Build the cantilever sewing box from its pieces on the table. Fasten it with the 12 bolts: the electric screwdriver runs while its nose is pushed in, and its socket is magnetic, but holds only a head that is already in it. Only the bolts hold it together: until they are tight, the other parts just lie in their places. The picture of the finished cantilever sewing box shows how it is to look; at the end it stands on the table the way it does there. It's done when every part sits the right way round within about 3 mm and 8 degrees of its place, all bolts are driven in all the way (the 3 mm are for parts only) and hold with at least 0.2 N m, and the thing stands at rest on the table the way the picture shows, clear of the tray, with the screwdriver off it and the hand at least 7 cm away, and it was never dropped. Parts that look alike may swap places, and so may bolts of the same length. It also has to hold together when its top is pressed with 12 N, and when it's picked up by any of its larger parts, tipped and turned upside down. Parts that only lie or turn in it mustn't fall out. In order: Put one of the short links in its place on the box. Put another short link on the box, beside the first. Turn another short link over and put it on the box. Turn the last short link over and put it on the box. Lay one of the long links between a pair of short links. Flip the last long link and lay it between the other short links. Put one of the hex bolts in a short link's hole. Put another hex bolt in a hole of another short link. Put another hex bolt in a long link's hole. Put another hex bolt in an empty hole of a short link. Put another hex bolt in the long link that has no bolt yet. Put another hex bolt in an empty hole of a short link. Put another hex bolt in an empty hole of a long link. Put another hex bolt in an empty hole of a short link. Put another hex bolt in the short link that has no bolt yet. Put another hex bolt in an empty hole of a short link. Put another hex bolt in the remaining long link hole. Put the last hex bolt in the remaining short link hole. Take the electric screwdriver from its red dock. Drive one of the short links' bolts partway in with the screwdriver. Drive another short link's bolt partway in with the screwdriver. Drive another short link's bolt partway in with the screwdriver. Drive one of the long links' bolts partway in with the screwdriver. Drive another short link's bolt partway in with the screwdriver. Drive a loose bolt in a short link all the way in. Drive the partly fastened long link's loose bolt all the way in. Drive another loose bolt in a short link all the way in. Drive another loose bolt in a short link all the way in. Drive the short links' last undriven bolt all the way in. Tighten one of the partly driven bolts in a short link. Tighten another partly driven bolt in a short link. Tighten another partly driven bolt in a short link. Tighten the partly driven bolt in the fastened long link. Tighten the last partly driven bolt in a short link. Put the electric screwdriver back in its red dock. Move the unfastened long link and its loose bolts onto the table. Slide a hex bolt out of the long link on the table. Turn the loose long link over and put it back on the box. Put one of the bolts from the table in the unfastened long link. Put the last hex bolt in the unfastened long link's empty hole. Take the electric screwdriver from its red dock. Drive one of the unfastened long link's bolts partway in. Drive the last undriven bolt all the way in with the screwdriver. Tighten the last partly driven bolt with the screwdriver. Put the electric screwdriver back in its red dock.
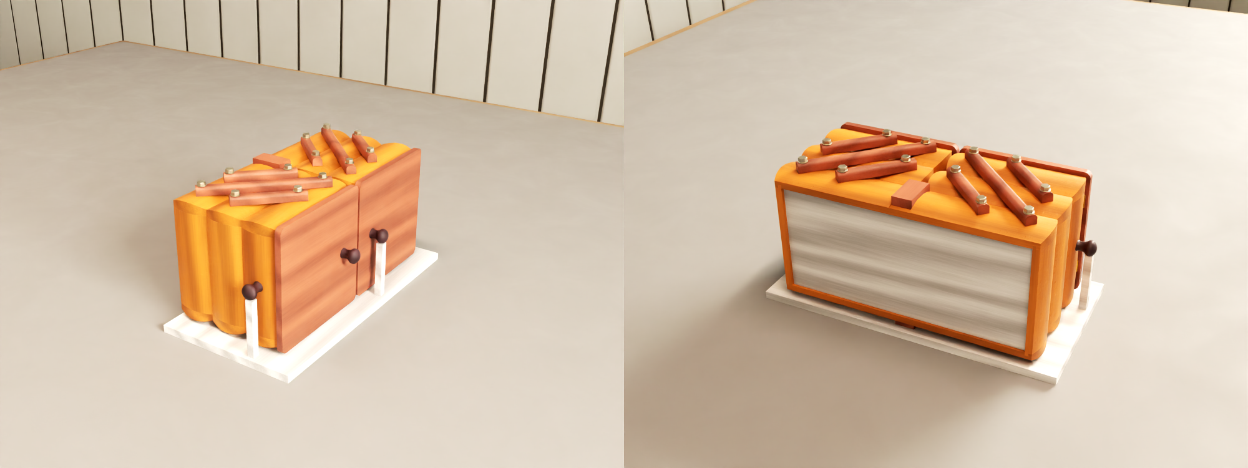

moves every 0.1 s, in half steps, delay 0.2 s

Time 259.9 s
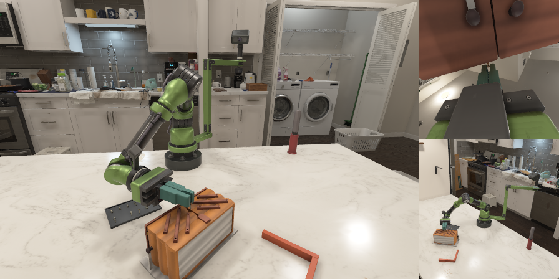C519 R489571346588505454546499589006e482512404

R500508498
hold
hold
R500500500
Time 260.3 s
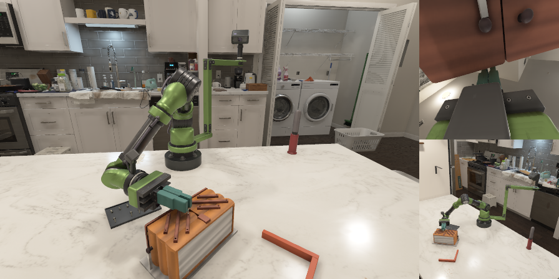C519 R488573345588505453547499588006e482514403

hold
R502500502
R500500502
R498500502
R496502501
R498502498
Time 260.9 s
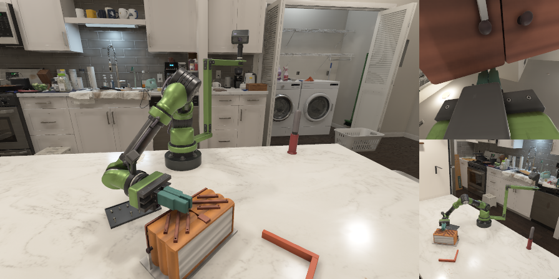C519 R488573345588505453547499588006e482514403

R499500496
R501502496
R504502499
R505502503
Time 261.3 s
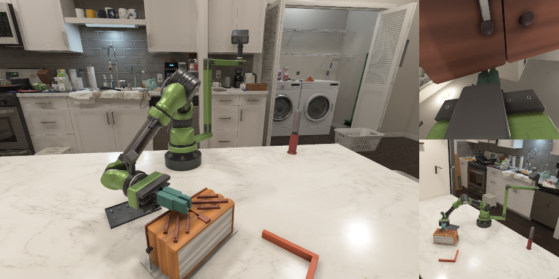C519 R488573344588505453547499588006e481514402

R503502506
R498500502
hold
R498502498
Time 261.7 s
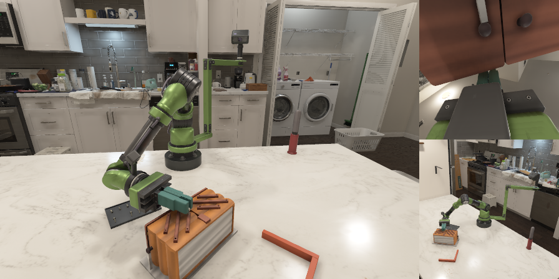C519 R488574345588505453547499588006e481514402

hold
R500500500
hold
hold
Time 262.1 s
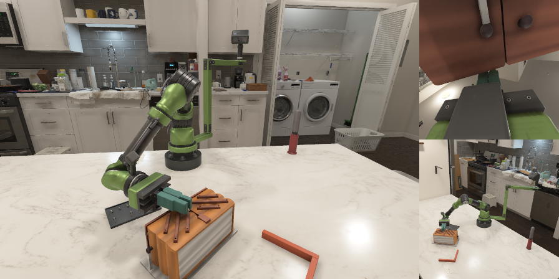C519 R488574345588505453547499588006e481514402

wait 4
R500502500
R502504500
R502504500
R500504500
R500504500
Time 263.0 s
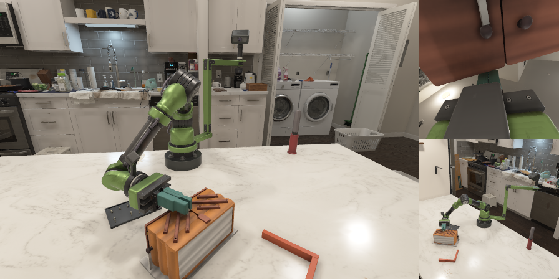C519 R488574345588505453547499588006e481515402

R500504500
hold
R500502498
hold
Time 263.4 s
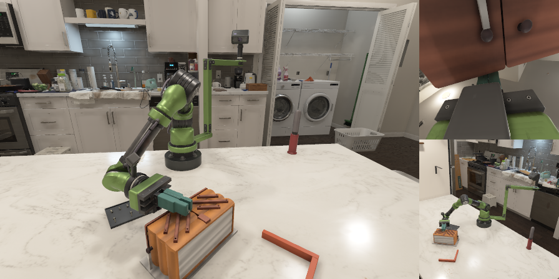C519 R488575345588505453547499588006e481515402

R500500502
R501500504
hold
R498500500
